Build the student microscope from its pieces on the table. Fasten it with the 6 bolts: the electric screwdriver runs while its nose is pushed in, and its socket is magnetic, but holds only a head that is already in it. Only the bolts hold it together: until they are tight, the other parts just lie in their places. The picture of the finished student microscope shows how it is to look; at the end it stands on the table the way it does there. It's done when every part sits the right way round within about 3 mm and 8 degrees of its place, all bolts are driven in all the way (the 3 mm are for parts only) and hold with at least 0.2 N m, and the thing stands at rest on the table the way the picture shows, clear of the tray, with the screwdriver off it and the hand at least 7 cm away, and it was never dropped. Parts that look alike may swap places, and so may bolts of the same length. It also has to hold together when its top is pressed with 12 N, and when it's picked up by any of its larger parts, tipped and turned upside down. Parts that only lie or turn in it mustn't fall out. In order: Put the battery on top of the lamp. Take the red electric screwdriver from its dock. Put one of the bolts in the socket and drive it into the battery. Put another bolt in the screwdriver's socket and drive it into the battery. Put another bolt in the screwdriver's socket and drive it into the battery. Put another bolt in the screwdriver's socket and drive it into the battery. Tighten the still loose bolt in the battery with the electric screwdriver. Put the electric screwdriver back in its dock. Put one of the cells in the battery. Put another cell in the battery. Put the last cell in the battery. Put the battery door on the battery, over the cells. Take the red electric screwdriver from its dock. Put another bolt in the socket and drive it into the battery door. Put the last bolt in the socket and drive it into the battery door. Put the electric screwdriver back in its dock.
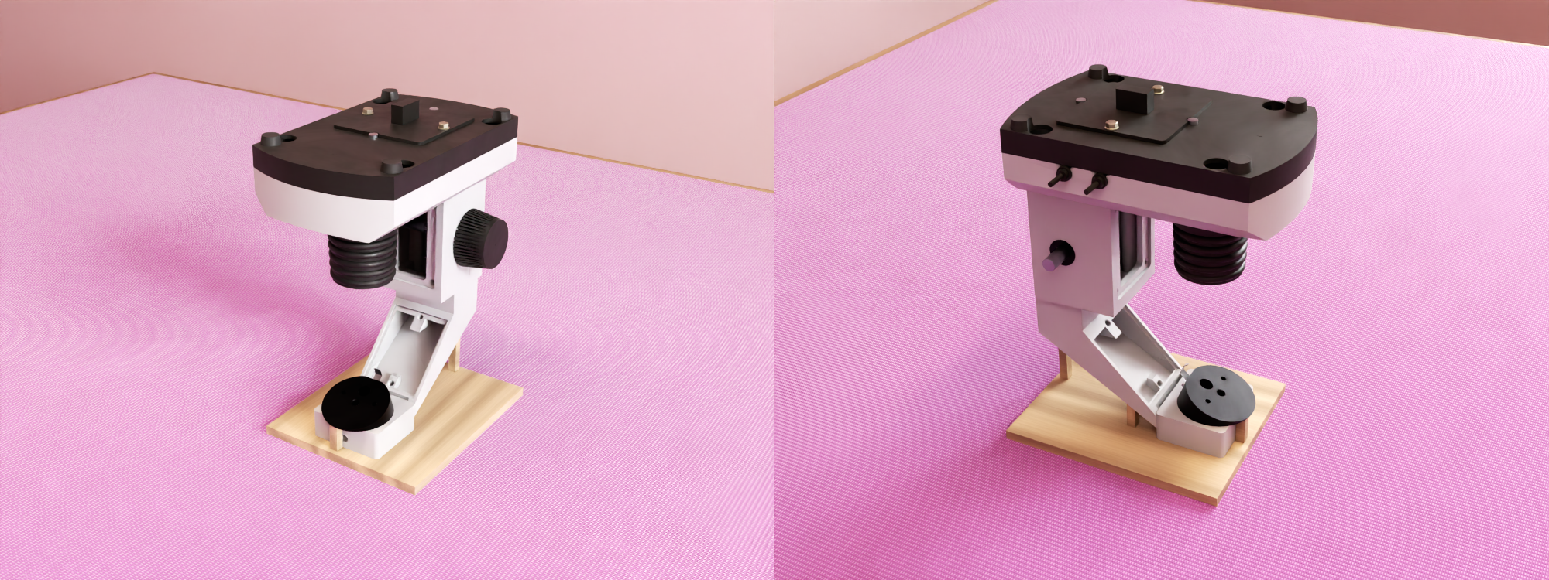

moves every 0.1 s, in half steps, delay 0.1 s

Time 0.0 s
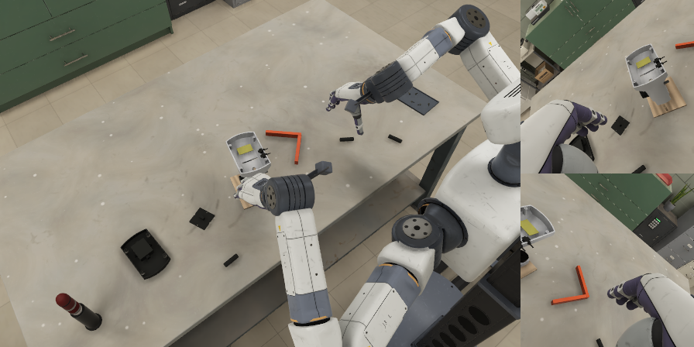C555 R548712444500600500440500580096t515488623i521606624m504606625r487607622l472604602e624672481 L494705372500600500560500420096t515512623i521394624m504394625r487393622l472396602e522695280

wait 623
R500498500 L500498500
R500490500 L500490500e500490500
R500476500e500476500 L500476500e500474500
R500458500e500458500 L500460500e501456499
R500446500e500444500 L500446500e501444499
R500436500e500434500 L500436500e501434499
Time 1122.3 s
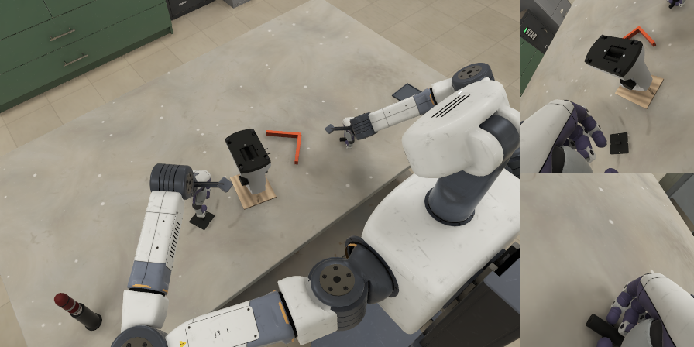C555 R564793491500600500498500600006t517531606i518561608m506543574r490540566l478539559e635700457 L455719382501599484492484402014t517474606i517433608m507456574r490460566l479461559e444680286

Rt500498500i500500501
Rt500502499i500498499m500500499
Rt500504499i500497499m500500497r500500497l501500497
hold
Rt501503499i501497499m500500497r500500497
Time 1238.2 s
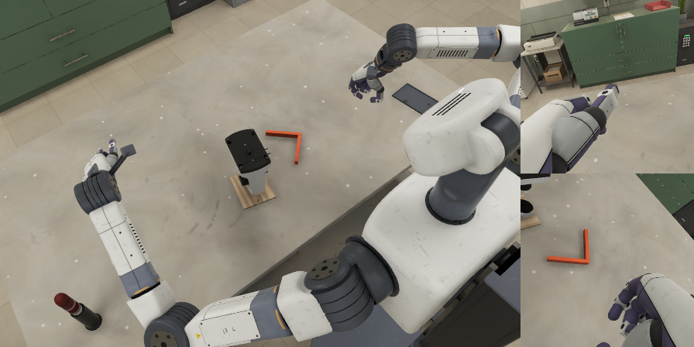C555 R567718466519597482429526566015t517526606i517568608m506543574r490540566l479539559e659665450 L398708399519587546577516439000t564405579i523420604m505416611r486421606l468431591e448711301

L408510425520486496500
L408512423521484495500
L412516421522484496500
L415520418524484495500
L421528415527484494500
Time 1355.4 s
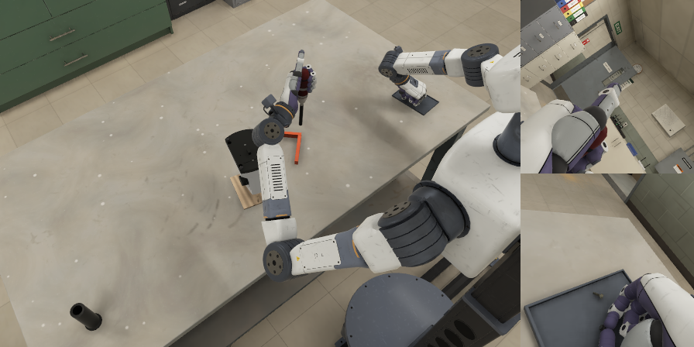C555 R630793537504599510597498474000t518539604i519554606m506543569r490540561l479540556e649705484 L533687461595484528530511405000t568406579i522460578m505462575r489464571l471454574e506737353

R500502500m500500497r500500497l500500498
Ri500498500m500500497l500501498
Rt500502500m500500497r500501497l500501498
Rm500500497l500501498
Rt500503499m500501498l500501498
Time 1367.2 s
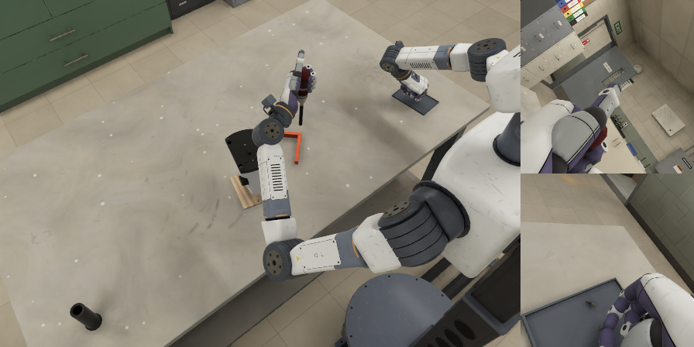C555 R630786537504599510597499476000t518540606i519553607m506544568r490542560l478540555e654702486 L533687461595484528530511405000t568406579i522460578m505462575r489464571l471454574e506737353

R498482490505482515500
R498482487504476520500
R498486487505474521500i500498499
R496486486507472522500
R493486483505472524500
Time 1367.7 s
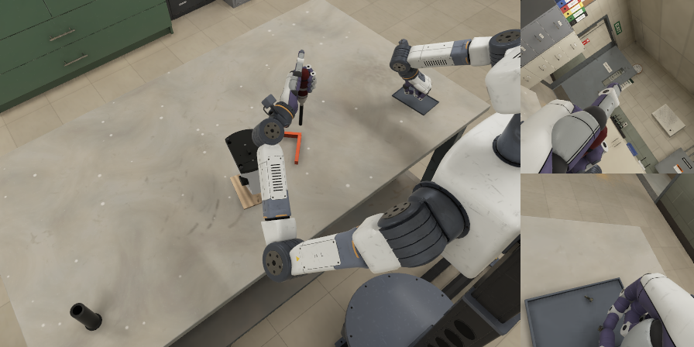C555 R629783535487598514599514495000t518540606i519553607m506544568r490542560l478540555e669695486 L533687461595484528530511405000t568406579i522460578m505462575r489464571l471454574e505738353

R492486482505472524500
R490486481505474524500
R488486478505474524500
R486484477504472525500
R485484475504472525500
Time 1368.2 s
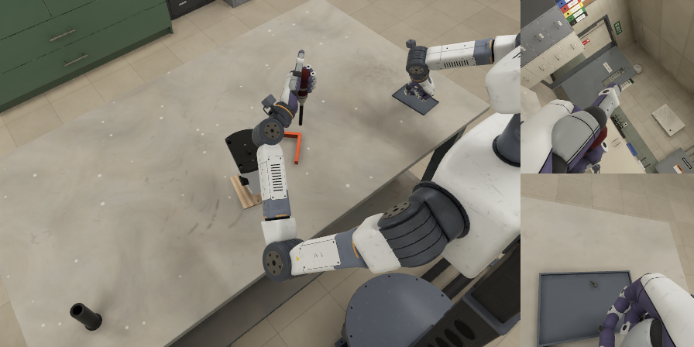C555 R625779530465593513593533518000t518540606i519553607m506544568r490542560l478540555e683691483 L533687461595484528530511405000t568406579i522460578m505462575r489464571l471454574e505738353

R484482472504472525500
R481482470506474527500
R478482467506474527500
R476484467504474528500
R473484465504472528500
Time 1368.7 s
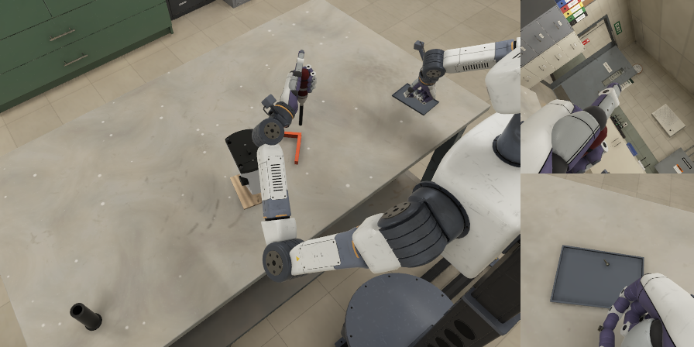C555 R620774522444582506577550539000t518540606i519553607m506544568r490542560l478540555e695689477 L533687461595484528530511405000t568406579i522460578m505462575r489464571l471454574e505738353

R471484463503472530500
R470482459503474530500
R470482459503474530500
R465482458503474530500e525488485
R462482458503474530500
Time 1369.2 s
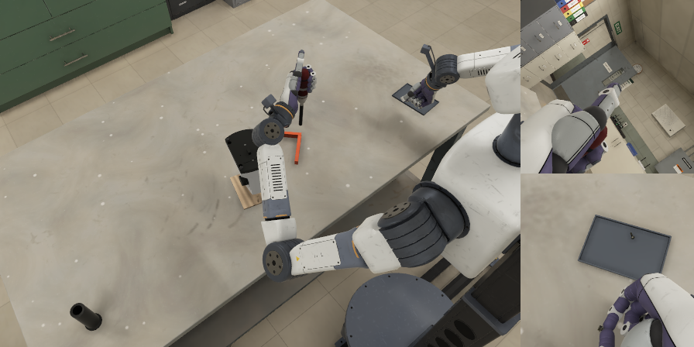C555 R611770513426567494553564555000t518540606i519553607m506544568r490542560l478540555e702687473 L533687461595484528530511405000t568406579i522460578m505462575r489464571l471454574e505738353

R460480458504476531500
R458480457503478530500
R457480456503478530500
R454482453503478530500
R451482450503478532500
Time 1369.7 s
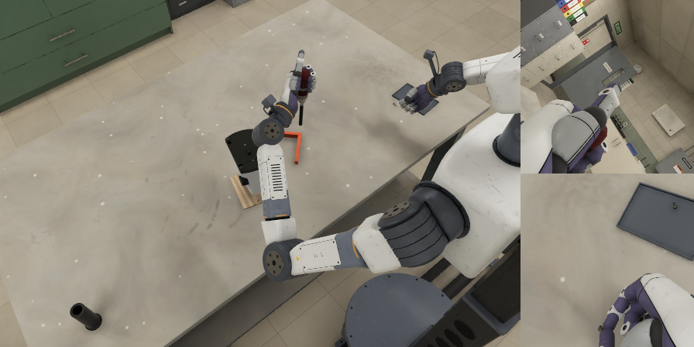C555 R600764502414547480525572565000t518540606i519553607m506544568r490542560l478540555e705687471 L533687461595484528530511405000t568406579i522460578m505462575r489464571l471454574e506738353

R448484450502478531500
R447484452502478531500
R445484450503478532500
R441484449502480534500
R436484448502480534500
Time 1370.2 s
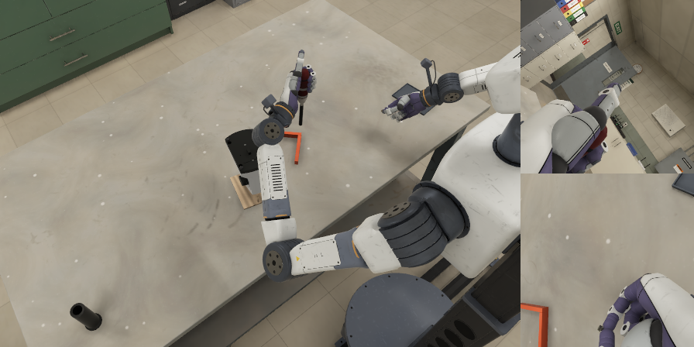C555 R587759489409524465493573568000t518540606i519553607m506544568r490542560l478540555e702691472 L533687461595484528530511405000t568406579i522460578m505462575r489464571l471454574e506738353

R431482448502480534500
R429482447505482534500
R426482447503484535500
R425484449503486535500
R421482450505484537500e448570501
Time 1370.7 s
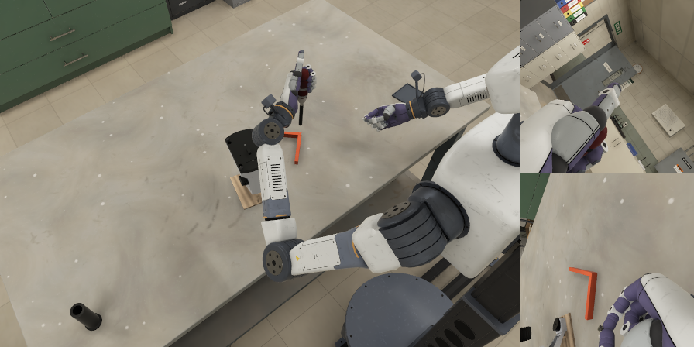C555 R570754476412500452463565567000t518540606i519553607m506544568r490542560l478540555e693702474 L533687461595484528530511405000t568406579i522460578m505462575r489464571l471454574e505738353

R414484449505486537500
R408486450505486539500
R405486453506490541500
R404486454509492541500
R404486460512494540500
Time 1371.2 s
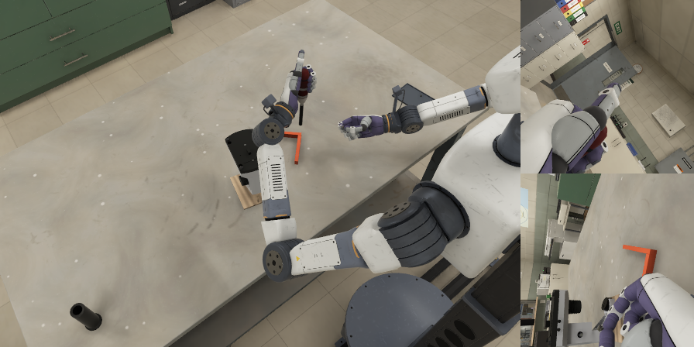C555 R548750464422475442438544565000t518540606i519553607m506544568r490542560l478540555e676721473 L533687461595484528530511405000t568406579i522460578m505462575r489464571l471454574e505738353

R406488464513498539500
R409488469516500539500
R415490478519504536500
R424488486522508536500
R433490491524512530500
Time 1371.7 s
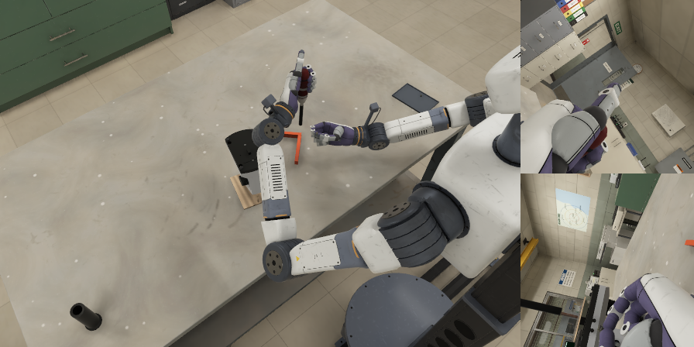C555 R527746458432461437429513569000t518540606i519553607m506544568r490542560l478540555e652735466 L533687461595484528530511405000t568406579i522460578m505462575r489464571l471454574e506738353

R444492493525514526500t500502499
R457492497524512519500
R470492500516510512500
R483494501509506505500
R494496500
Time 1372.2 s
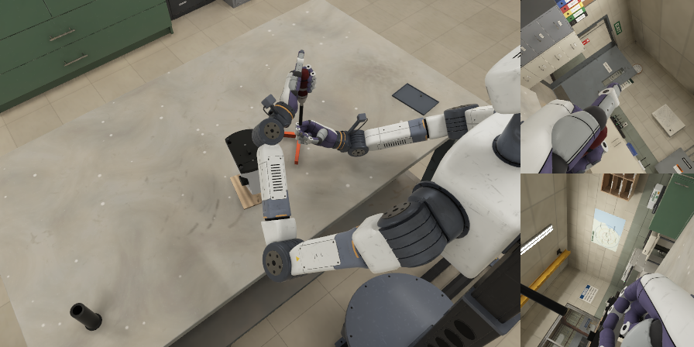C555 R517744457433462437434491575000t518540606i519553607m506544568r490542560l478540555e640739460 L533687461595484528530511405000t568406579i522460578m505462575r489464571l471454574e506738353

hold
hold
hold
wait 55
Ri500499500
hold
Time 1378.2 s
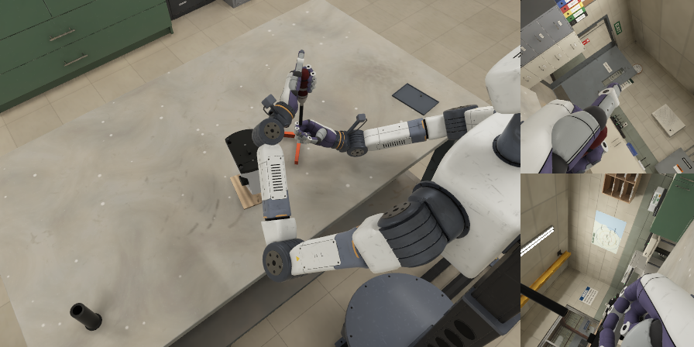C555 R517744457432462437435491575000t518540606i519553607m506544568r490542560l478540555e640739460 L533687461595484528530511405000t568406579i522460578m505462575r489464571l471454574e505738353

hold
hold
hold
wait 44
Ri500498499
hold
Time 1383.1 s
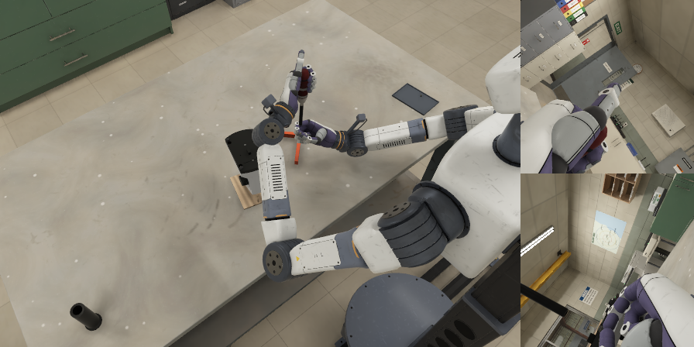C555 R517744457432462437435491575000t518540606i519553607m506544568r490542560l478540555e640739460 L533687461595484528530511405000t568406579i522460578m505462575r489464571l471454574e505738353

hold
Rt501502499
hold
hold
hold
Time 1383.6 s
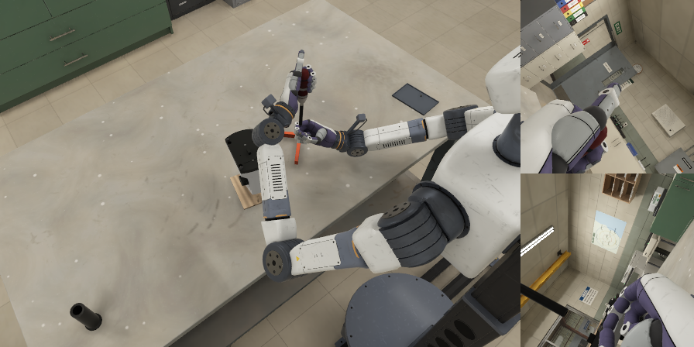C555 R517744457432462437435491575000t518540606i519553607m506544568r490542560l478540555e640739460 L533687461595484528530511405000t568406579i522460578m505462575r489464571l471454574e505738353

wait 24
Rt500502499
hold
hold
hold
hold
hold
hold
hold
hold
hold
hold
R500496500499504501500e501502499
R500488497499514504500
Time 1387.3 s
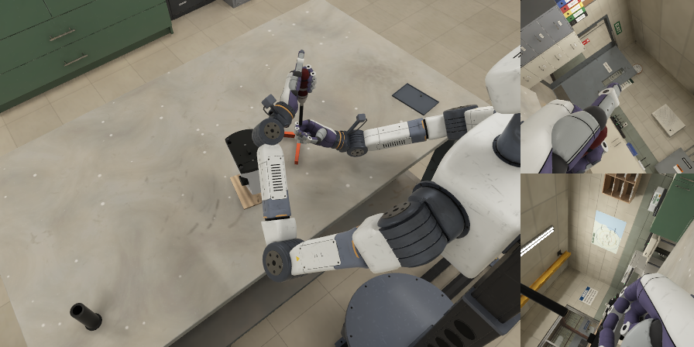C555 R517744457432462437435491575000t518540606i519553607m506544568r490542560l478540555e640739460 L533687461595484528530511405000t568406579i522460578m505462575r489464571l471454574e505738353

R500480494497526506500
R500476492496536507500
R501474493495538506500
R501472493495536506500
R501474496496528504500
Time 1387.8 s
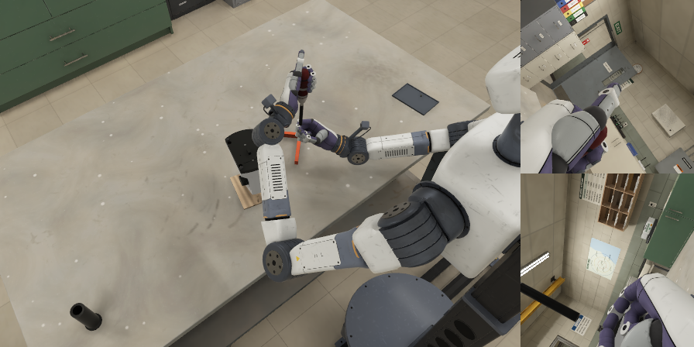C555 R517739457421457455455491589000t518540606i519553607m506544568r490542560l478540555e643750446 L533687461595484528530511405000t568406579i522460578m505462575r489464571l471454574e505738353

R500478497
R500486500
R500490500
hold
hold
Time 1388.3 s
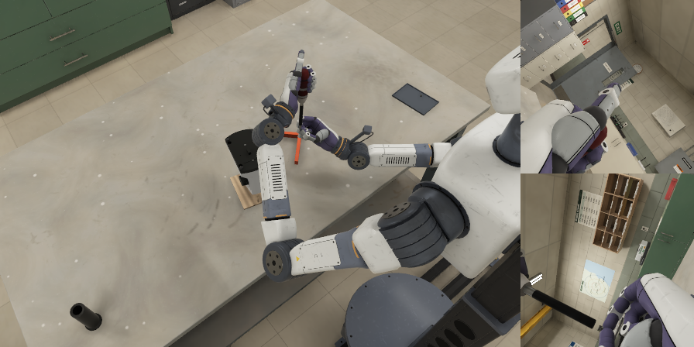C555 R517735457418456463463491593000t518540606i519553607m506544568r490542560l478540555e644753441 L533687461595484528530511405000t568406579i522460578m505462575r489464571l471454574e505738353

R500500500500502500500
hold
hold
hold
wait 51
Rt499502500
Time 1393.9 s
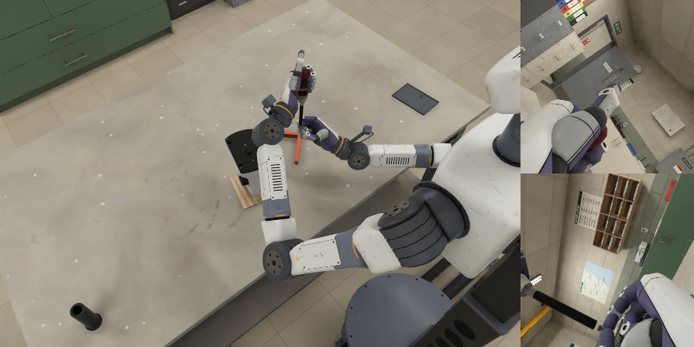C555 R517735457418456464464491593000t518540606i519553607m506544568r490542560l478540555e643753440 L533687461595484528530511405000t568406579i522460578m505462575r489464571l471454574e505738353

hold
hold
Rt500501499
hold
hold
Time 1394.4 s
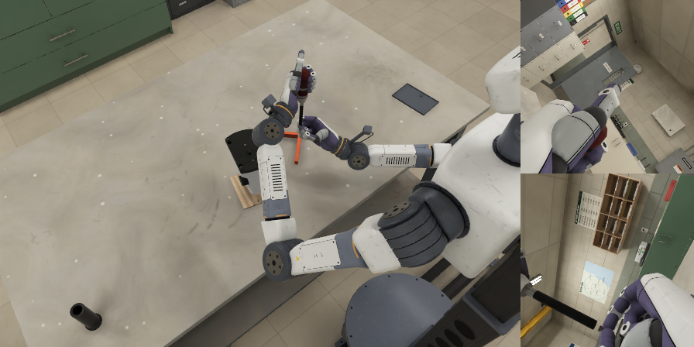C555 R517735457418456464464491593000t518540606i519553608m506544568r490542560l478540555e643753440 L533687461595484528530511405000t568406579i522460578m505462575r489464571l471454574e505738353

hold
hold
Rt500502499
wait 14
Rt501502499
hold
hold
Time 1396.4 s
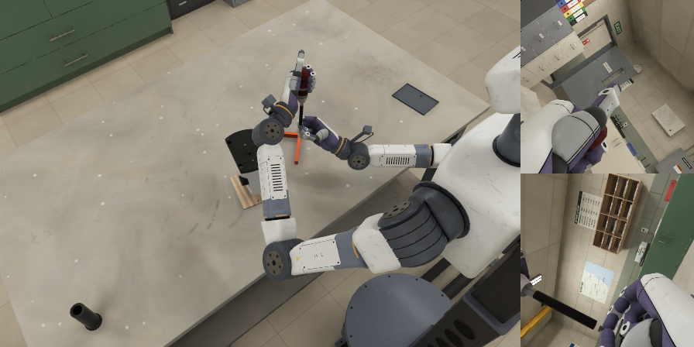C555 R517735457418456464464491593000t518540606i519553608m506544568r490542560l478540555e643753440 L533687461595484528530511405000t568406579i522460578m505462575r489464571l471454574e505738353

hold
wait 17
R500496500503498500500
R501494501506498500500
R503492503506496500500
R503494503506498500500
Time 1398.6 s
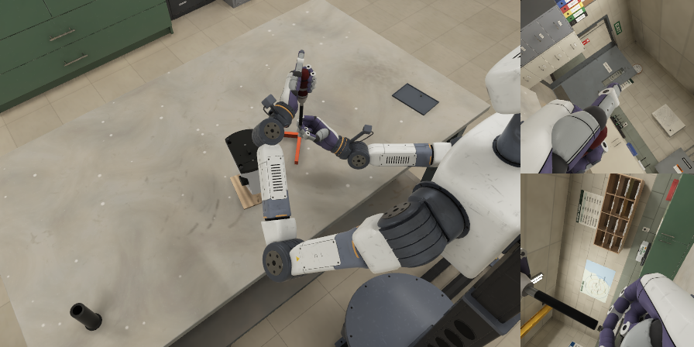C555 R517734457418457462463489592000t518540606i519553607m506544568r490542560l478540555e644752442 L533687461595484528530511405000t568406579i522460578m505462575r489464571l471454574e505738353

R501494501504498498500
hold
R497498500
R496498502500500497500
R497496500500500494500
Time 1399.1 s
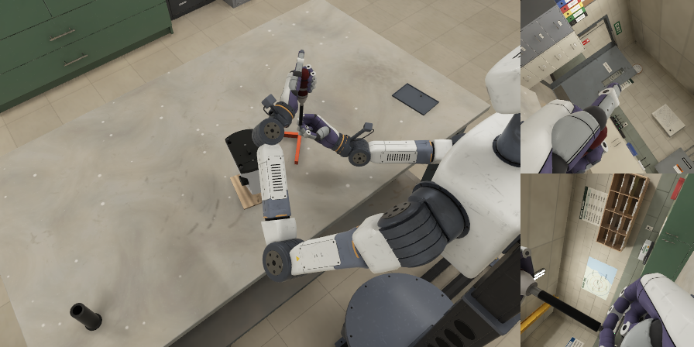C555 R517734457418458460462488592000t518540606i519553607m506544568r490542560l478540555e644751443 L533686461595484528530511405000t568406579i522460578m505462575r489464571l471454574e505738353

R500498500500500492500
R503496500500500492500
R503496500499500489500
R503496500499500489500t500502499
R501498499501500490500
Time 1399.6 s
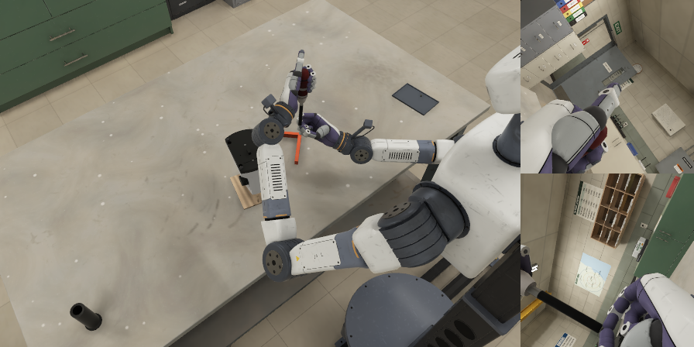C555 R517733457415464461461491592000t518540606i519553607m506544568r490542560l478540555e646753441 L533686461595484528530511405000t568406579i522460578m505462575r489464571l471454574e505738353

R501502499500500494500
R501506499
R501510499
R499520499
R499534499
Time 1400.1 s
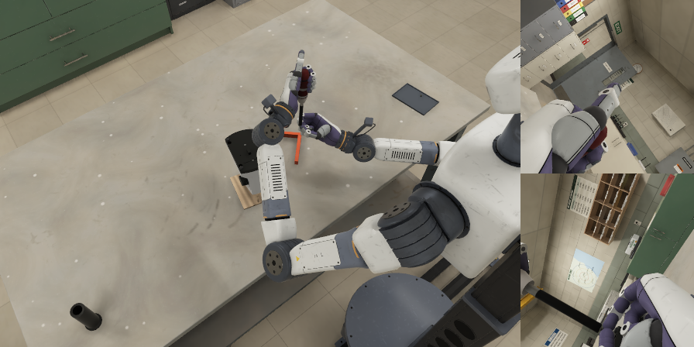C555 R517734457414467461461493592000t518540606i519553607m506544568r490542560l478540555e647753441 L533687461595484528530511405000t568406579i522460578m505462575r489464571l471454574e505738353

R499546499
R501548499501500499500
R500538500
R500490500500500500500
R500476500
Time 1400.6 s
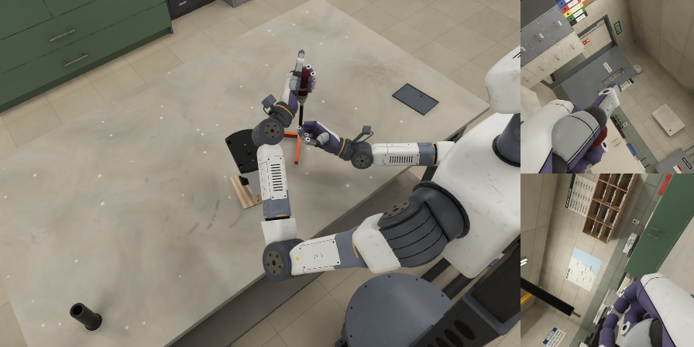C555 R517744457414468461461493592000t518541606i519552607m506544568r490542560l478540555e646752442 L533687461595484528530511405000t568406579i522460578m505462575r489464571l471454574e505738353

hold
hold
hold
hold
hold
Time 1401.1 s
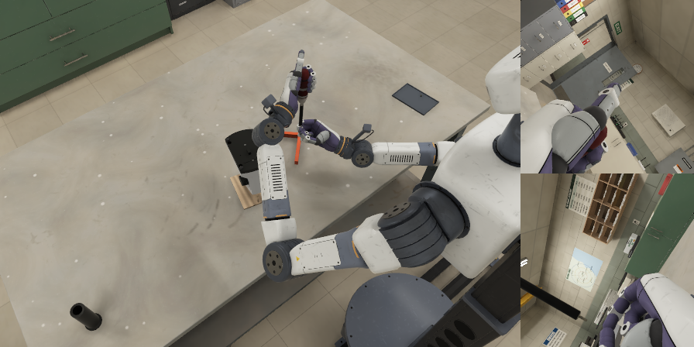C555 R517741457414467461461493592000t518541606i519552607m506544568r490542560l478540555e647753442 L533687461595484528530511405000t568406579i522460578m505462575r489464571l471454574e505738353

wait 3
R500510500
R500522500
R500524500
hold
hold
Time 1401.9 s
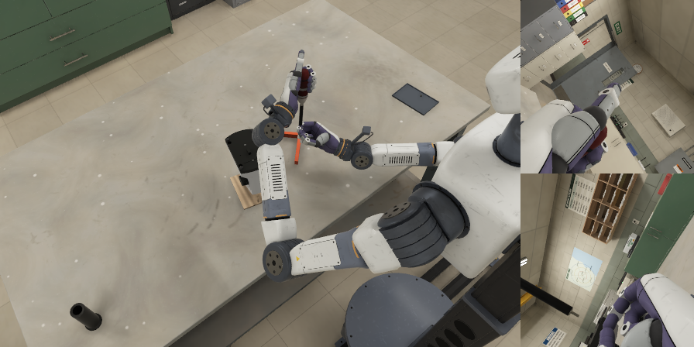C555 R517744457414467461461493592000t518541606i519552607m506544568r490542560l478540555e646752442 L533687461595484528530511405000t568406579i522460578m505462575r489464571l471454574e505738353

hold
hold
hold
hold
hold
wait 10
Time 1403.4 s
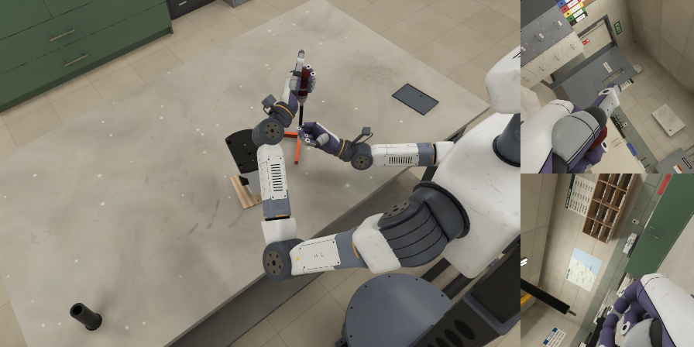C555 R517744457414467461461493592000t518541606i519552607m506544568r490542560l478540555e646752442 L533687461595484528530511405000t568406579i522460578m505462575r489464571l471454574e505738353

hold
hold
hold
hold
hold
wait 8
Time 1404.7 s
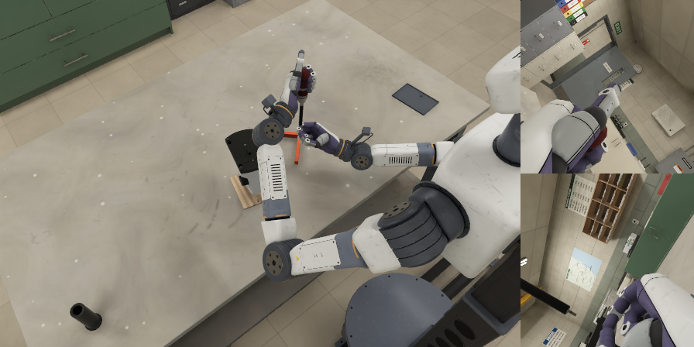C555 R517744457414467461461493592000t518541606i519552607m506544568r490542560l478540555e646752442 L533687461595484528530511405000t568406579i522460578m505462575r489464571l471454574e505738353

hold
hold
hold
hold
hold
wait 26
